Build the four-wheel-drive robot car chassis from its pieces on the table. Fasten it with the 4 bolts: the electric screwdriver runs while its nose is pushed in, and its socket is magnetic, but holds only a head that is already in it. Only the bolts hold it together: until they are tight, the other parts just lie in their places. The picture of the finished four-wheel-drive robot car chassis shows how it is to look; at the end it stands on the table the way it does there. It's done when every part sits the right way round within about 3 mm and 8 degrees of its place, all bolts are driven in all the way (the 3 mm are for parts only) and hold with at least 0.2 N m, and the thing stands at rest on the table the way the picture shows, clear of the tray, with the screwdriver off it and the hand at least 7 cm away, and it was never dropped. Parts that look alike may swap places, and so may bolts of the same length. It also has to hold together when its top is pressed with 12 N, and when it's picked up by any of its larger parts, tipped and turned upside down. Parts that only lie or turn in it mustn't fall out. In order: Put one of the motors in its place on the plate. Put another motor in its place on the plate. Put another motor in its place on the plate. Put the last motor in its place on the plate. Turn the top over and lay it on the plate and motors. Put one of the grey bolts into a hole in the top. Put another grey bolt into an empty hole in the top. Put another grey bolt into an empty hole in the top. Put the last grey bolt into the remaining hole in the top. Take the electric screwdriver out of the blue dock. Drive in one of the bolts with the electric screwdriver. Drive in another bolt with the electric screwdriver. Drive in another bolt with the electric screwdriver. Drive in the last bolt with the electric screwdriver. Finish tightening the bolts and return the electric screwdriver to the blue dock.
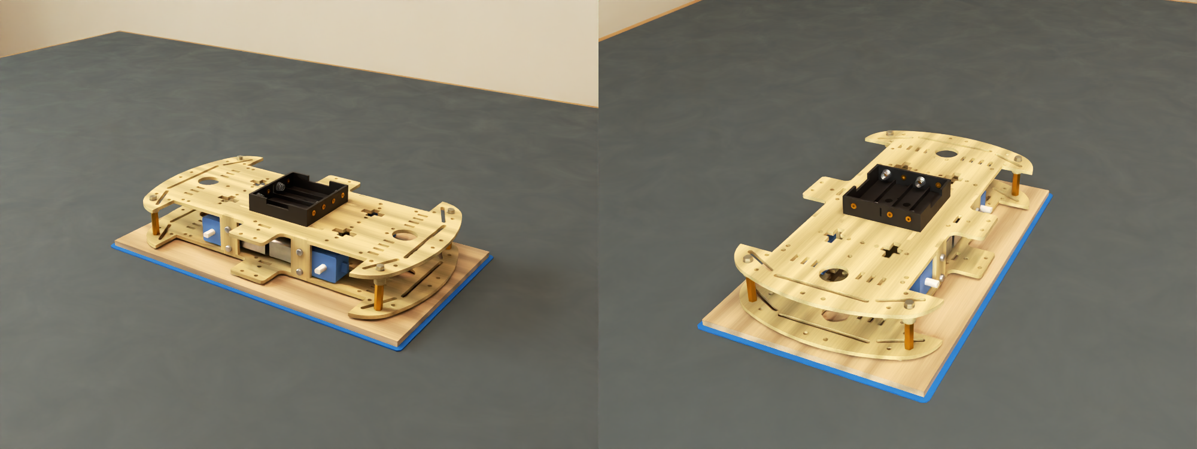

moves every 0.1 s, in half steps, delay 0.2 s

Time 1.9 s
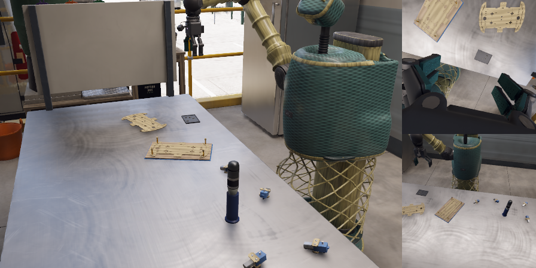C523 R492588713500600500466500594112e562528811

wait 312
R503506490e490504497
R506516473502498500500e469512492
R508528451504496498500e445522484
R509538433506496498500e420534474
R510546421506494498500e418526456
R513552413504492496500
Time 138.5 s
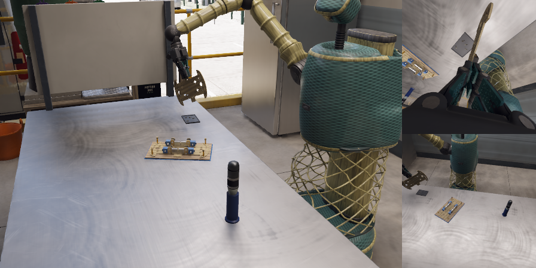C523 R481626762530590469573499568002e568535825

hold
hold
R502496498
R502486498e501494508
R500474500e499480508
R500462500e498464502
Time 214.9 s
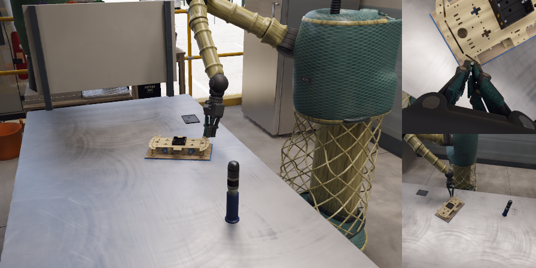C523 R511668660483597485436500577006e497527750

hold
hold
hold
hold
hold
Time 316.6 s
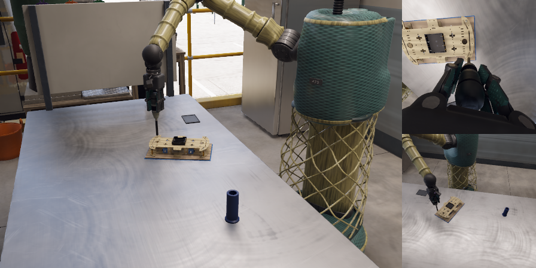C523 R450635660499600501410499543035e497519754

hold
R498500500
R498500498
hold
R500500496
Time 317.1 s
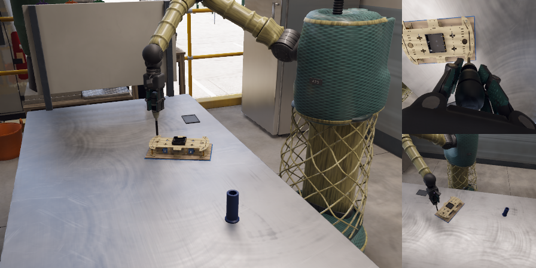C523 R450635661500600500410500543035e496519755

R502500496
R504500496
R506500498
hold
R502502502
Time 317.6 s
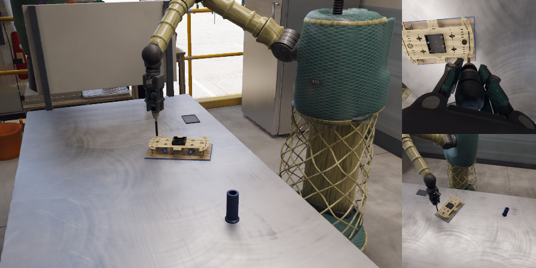C523 R450636660500600501410499543035e496519754

R500504502
R500508502
R502510502
R502512500
R502512500
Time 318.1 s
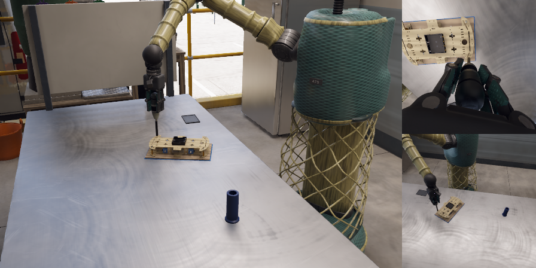C523 R450636660499600500410499543035e496519754

R502512502
R502516502
hold
hold
hold
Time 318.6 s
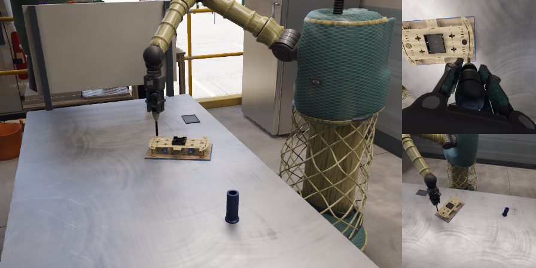C523 R450637660499600500410499543035e496519753

hold
hold
hold
hold
hold
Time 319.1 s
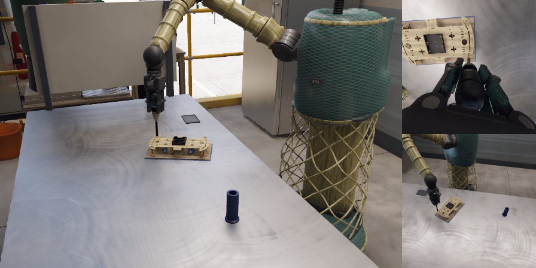C523 R450637660499600500410499543035e496519753

hold
hold
hold
hold
hold
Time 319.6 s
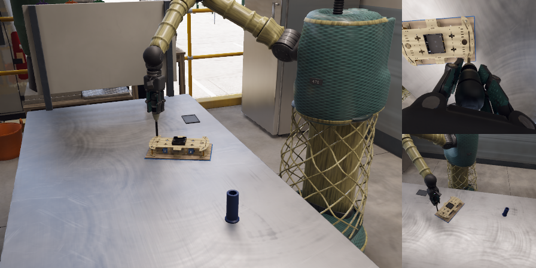C523 R450637660499600500410499543035e496519753

hold
hold
hold
hold
hold
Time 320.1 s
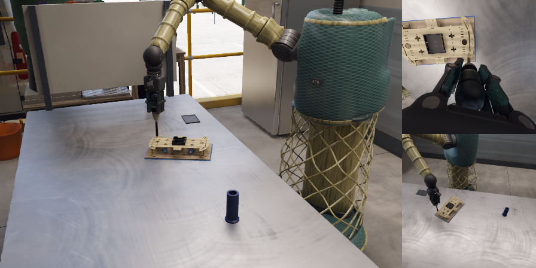C523 R450637660499600500410499543035e496519753

hold
hold
hold
hold
hold
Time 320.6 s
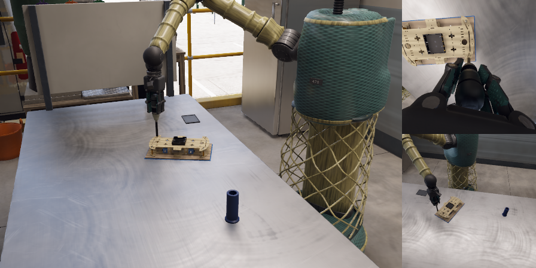C523 R450638660499600500410499543035e496519753

hold
hold
hold
hold
hold
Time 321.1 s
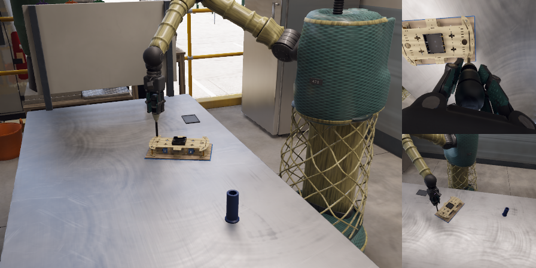C523 R450638660499600500409499543035e496519753

hold
hold
hold
hold
R502504502
R502496502e498506504
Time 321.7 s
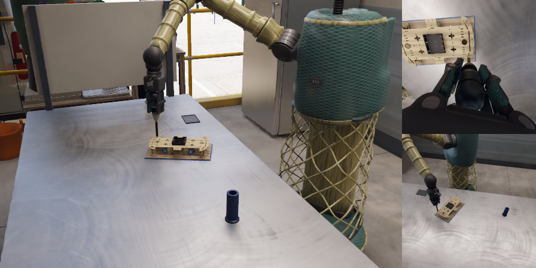C523 R450638660499600500410499543035e496519753

R500480502
R500472502
R500474502
hold
hold
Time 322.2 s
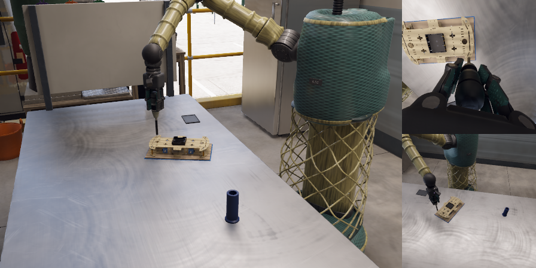C523 R450634661500600500410500543035e497519755

hold
hold
hold
hold
hold
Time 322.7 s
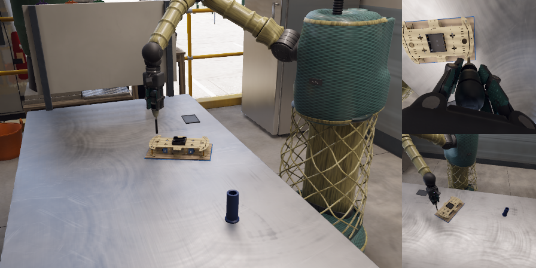C523 R450634661500600501410500543035e497518755

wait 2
R502494498
R501480492
R501466484
R500458456e501488468
R500460426
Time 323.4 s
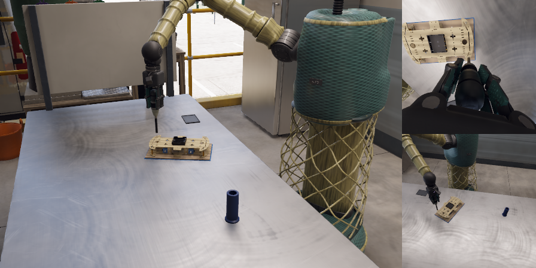C523 R450631660500600500410500543035e497518755

R497468410
R497478410e494494420
R496486422
R497496434
R498506452
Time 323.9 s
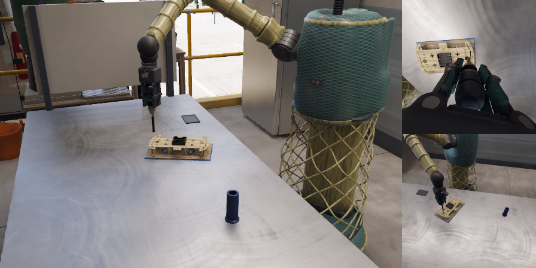C523 R449623639500600501410499543035e497514739

R500512470
R501508488
hold
R502496500
hold
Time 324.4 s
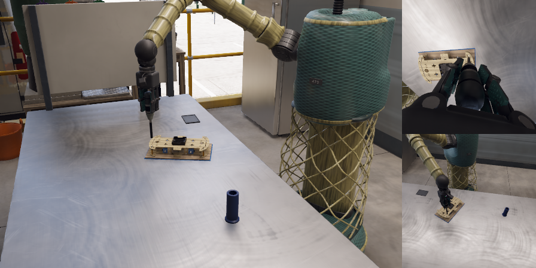C523 R448626630500600501410499543035e496515727

hold
hold
hold
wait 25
R502500500
R502506498
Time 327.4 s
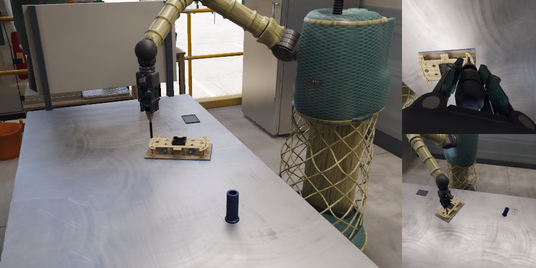C523 R448626630500600501410500543035e496515727

R500514498
R500520498e494512498
R500522500498500502500
R500520500
R500518502
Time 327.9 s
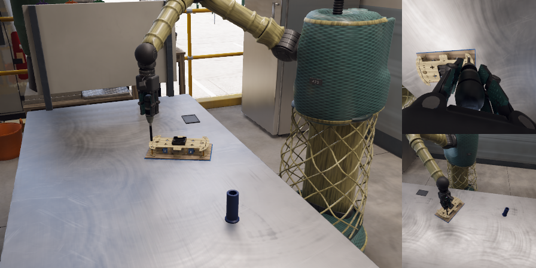C523 R448630630500600500410499543035e495517726

R500516500
R502512500
R502506500
R504504500
R502504500
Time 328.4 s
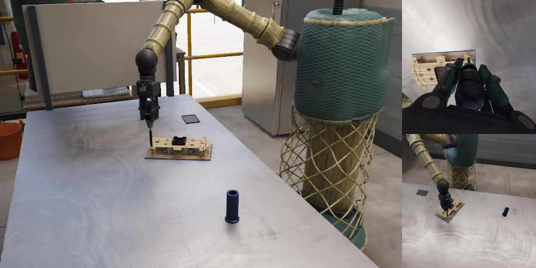C523 R447635630499600500410499543035e494519725

R500506500
R500502502
R500504504
hold
R500506500
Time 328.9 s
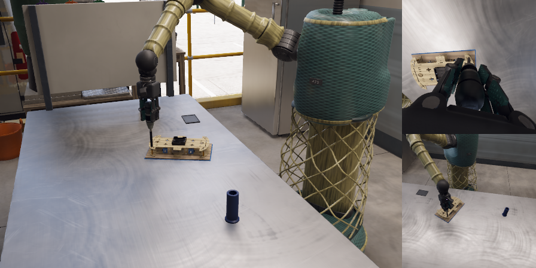C523 R448636630499600500410499543035e494520725

R500508500
R500508500
R500510500
R500512498
R500514498
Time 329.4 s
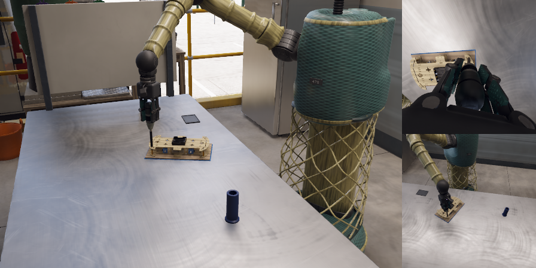C523 R448636631499600500410499543035e493520725

R500514500
hold
hold
hold
hold
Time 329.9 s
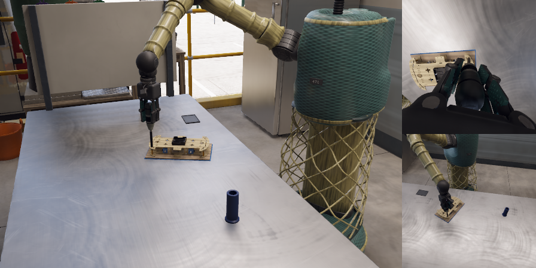C523 R448637630499600500410499543035e493520724

hold
hold
hold
hold
hold
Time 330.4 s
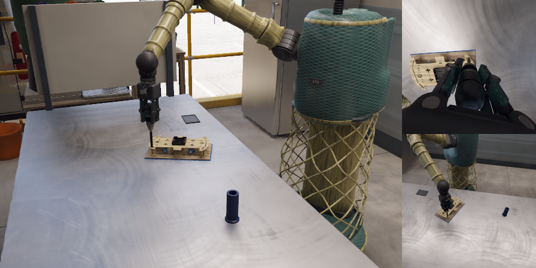C523 R448637630499600500410499543035e493520724

hold
hold
hold
hold
hold
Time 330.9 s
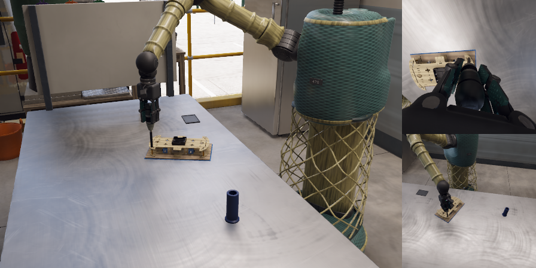C523 R448637630499600500410499543035e493520724

hold
hold
hold
hold
hold
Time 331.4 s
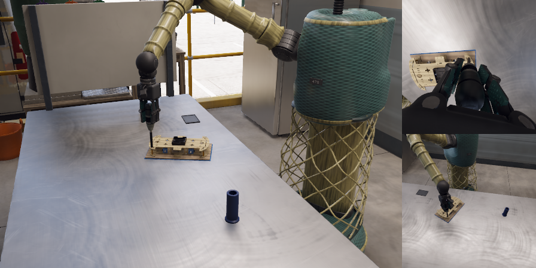C523 R448638630499600500410499543035e493520724

hold
hold
hold
hold
hold
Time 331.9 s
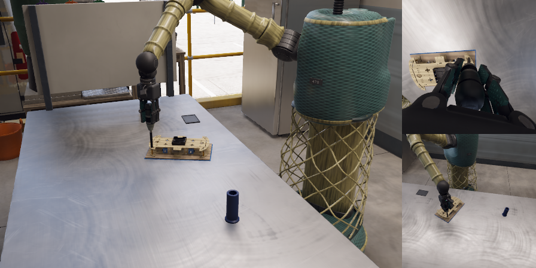C523 R448638630499600500409499542035e493520724

hold
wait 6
R500506500
R500500500
R500488498e498500506
R500476498
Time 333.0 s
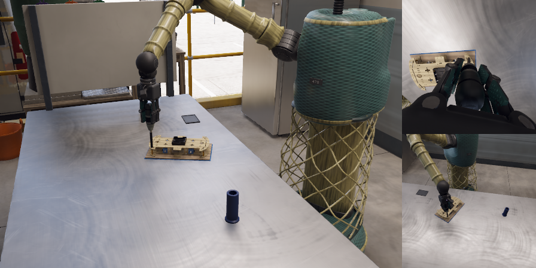C523 R448638630499600500410499543035e493520724

R500474498
R502480500
hold
hold
hold
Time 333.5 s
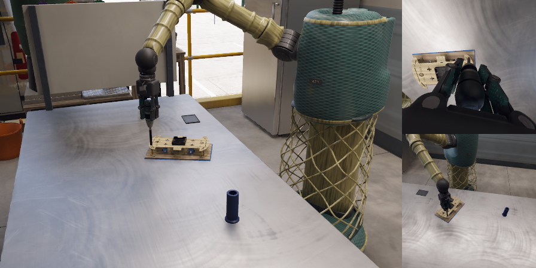C523 R447634630499600500410499543035e494519726

hold
hold
hold
hold
hold
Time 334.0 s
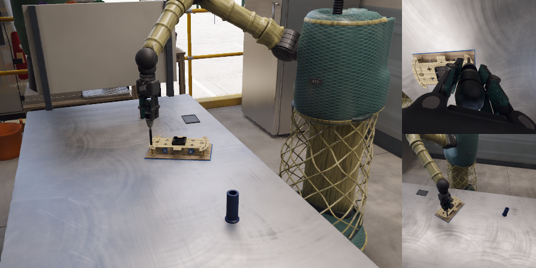C523 R447634630499600500410499543035e494519726

hold
R504492500
R512476501
R527464508
R550464522
R571468532e520466547
R585468537
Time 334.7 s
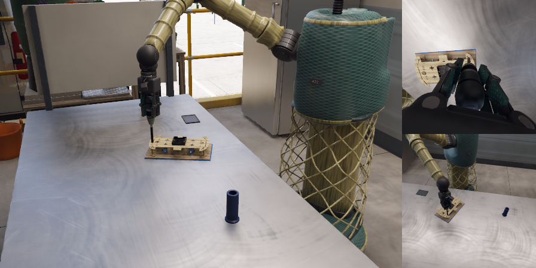C523 R450630631499600500410499543035e495516728

R594470541e528462552
R598478544
R598484544e528470550
R596488546
R592492545e527476542
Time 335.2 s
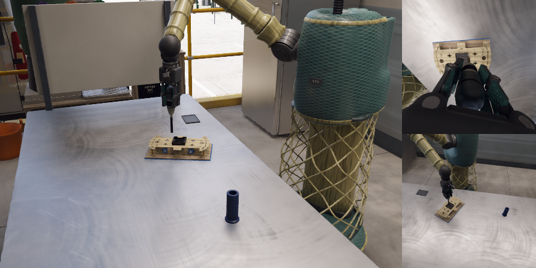C523 R472623641498600499410499543035e503506742

R588498543
R581502540e521482530
R571506530
R556508520
R541512513e506496500
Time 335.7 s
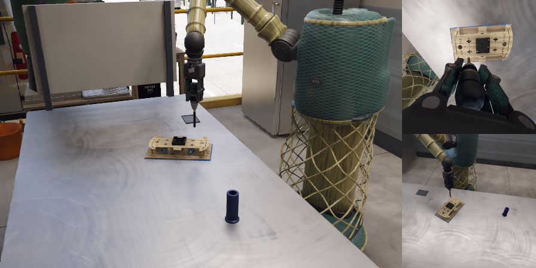C523 R496622653498600499410499543035e510499753

R525512506
R510506503
hold
R502498500
hold
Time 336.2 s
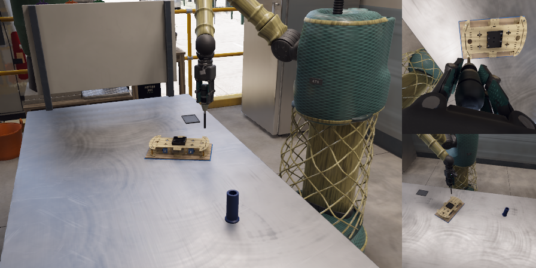C523 R505625656499600500410499543035e512497753

hold
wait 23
R502500500
R502508500
R502516498
R502524496
